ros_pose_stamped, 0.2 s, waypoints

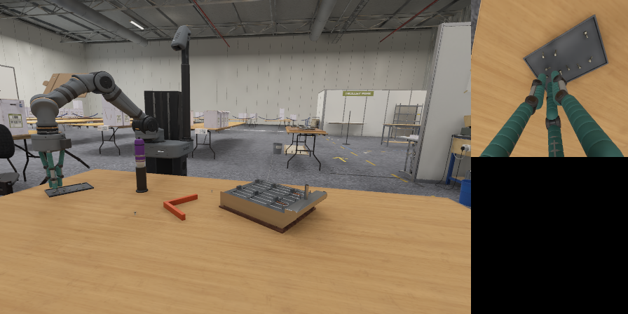R 607 -96 797, 0 0 -100, -95 31 0, 14. Base. Camera 1300 749 1086, -96 -18 -19, -19 98 2
pose: {position: {x: 0.6071, y: -0.0959, z: 0.7967}, orientation: {x: -0.587, y: 0.809, z: 0.002, w: 0.001}}
gripper: {position: 0.0138}
base: {forward: 0.0000, left: 0.0000, turn_left: 0.000}

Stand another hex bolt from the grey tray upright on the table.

pose: {position: {x: 0.6085, y: -0.0958, z: 0.7947}, orientation: {x: -0.573, y: 0.819, z: 0.002, w: 0.001}}
